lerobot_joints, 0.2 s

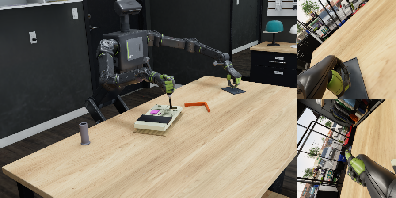R joints 53 39 -29 68 16 -27 139, 759 -396 266, 88 46 10, 46 -83 -31, 0, tips 55 100 78, 22 32 65, 5 28 63, -11 27 62, -28 38 71. L joints 75 38 -85 48 90 -39 -5, 690 312 21, 4 -7 -100, -97 23 -5, 0, tips 18 -38 106, 19 -51 108, 6 -44 67, -10 -41 60, -21 -41 54. Torso joints 337. Base. Camera 1712 -1724 731, -62 71 -32, 76 64 -6
{"right_j1.pos": 52.6, "right_j2.pos": 39.1, "right_j3.pos": -29.1, "right_j4.pos": 67.9, "right_j5.pos": 16.2, "right_j6.pos": -27.1, "right_j7.pos": 139.3, "right_grip.pos": 0, "right_thumb_x.pos": 55.5, "right_thumb_y.pos": 99.5, "right_thumb_z.pos": 78.4, "right_index_x.pos": 21.9, "right_index_y.pos": 31.6, "right_index_z.pos": 65.4, "right_middle_x.pos": 5.0, "right_middle_y.pos": 28.0, "right_middle_z.pos": 63.0, "right_ring_x.pos": -11.3, "right_ring_y.pos": 26.8, "right_ring_z.pos": 61.9, "right_little_x.pos": -27.6, "right_little_y.pos": 37.8, "right_little_z.pos": 70.6, "left_j1.pos": 75.1, "left_j2.pos": 37.7, "left_j3.pos": -84.9, "left_j4.pos": 48.3, "left_j5.pos": 90.5, "left_j6.pos": -39.2, "left_j7.pos": -5.2, "left_grip.pos": 0, "left_thumb_x.pos": 17.6, "left_thumb_y.pos": -38.4, "left_thumb_z.pos": 105.7, "left_index_x.pos": 19.4, "left_index_y.pos": -51.5, "left_index_z.pos": 107.6, "left_middle_x.pos": 6.4, "left_middle_y.pos": -43.8, "left_middle_z.pos": 67.1, "left_ring_x.pos": -10.0, "left_ring_y.pos": -41.4, "left_ring_z.pos": 59.7, "left_little_x.pos": -21.4, "left_little_y.pos": -40.6, "left_little_z.pos": 54.2, "t1.pos": 337.1, "forward.pos": 0.0, "left.pos": 0.0, "turn_left.pos": 0.0}

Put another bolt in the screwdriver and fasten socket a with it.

{"right_j1.pos": 52.6, "right_j2.pos": 39.1, "right_j3.pos": -29.1, "right_j4.pos": 68.9, "right_j5.pos": 17.6, "right_j6.pos": -28.0, "right_j7.pos": 139.3, "right_grip.pos": 0, "right_thumb_x.pos": 55.2, "right_thumb_y.pos": 99.6, "right_thumb_z.pos": 78.4, "right_index_x.pos": 21.5, "right_index_y.pos": 34.8, "right_index_z.pos": 61.6, "right_middle_x.pos": 5.1, "right_middle_y.pos": 32.9, "right_middle_z.pos": 57.6, "right_ring_x.pos": -11.6, "right_ring_y.pos": 29.8, "right_ring_z.pos": 57.3, "right_little_x.pos": -27.7, "right_little_y.pos": 38.5, "right_little_z.pos": 69.3, "left_j1.pos": 75.2, "left_j2.pos": 38.3, "left_j3.pos": -85.6, "left_j4.pos": 50.6, "left_j5.pos": 89.0, "left_j6.pos": -38.6, "left_j7.pos": -1.6, "left_grip.pos": 0, "left_thumb_x.pos": 18.4, "left_thumb_y.pos": -40.6, "left_thumb_z.pos": 105.1, "left_index_x.pos": 20.0, "left_index_y.pos": -49.7, "left_index_z.pos": 106.9, "left_middle_x.pos": 6.4, "left_middle_y.pos": -43.8, "left_middle_z.pos": 67.0, "left_ring_x.pos": -10.1, "left_ring_y.pos": -41.1, "left_ring_z.pos": 59.9, "left_little_x.pos": -21.1, "left_little_y.pos": -40.6, "left_little_z.pos": 54.2, "t1.pos": 337.1, "forward.pos": 0.0, "left.pos": 0.0, "turn_left.pos": 0.0}
